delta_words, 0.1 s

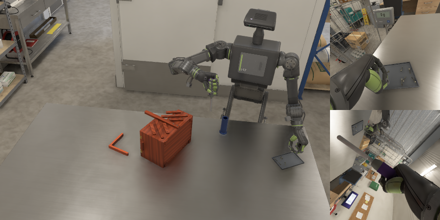R 264 926 1387, 16 13 -98, 99 5 17, 0, tips 35 64 103, 20 37 69, 5 35 69, -9 32 64, -21 38 54. L 728 1283 1333, -34 92 -21, -59 -3 81, 0, tips 18 -41 106, 19 -54 107, 6 -45 63, -10 -43 56, -22 -41 51. Base. Camera 2090, 1 60 80, 100 -1 0

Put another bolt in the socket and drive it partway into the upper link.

R right 40 down 1 near 5 ccw 1 tipright 1t499502499i501508489m499508490r499511489l500501500 L left 14 up 8 away 6 tipnear 1 cw 10 tipleft 5t502489493i502510493m500500501r500500500l500500501 B500500500
